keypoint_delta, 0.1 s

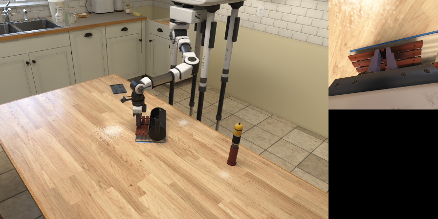R -115 839 1302, 0 100 0, 2 0 100, 15. Base. Camera 891, 2 50 87, 100 -4 0

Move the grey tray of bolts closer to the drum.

R500497500500499493500499507
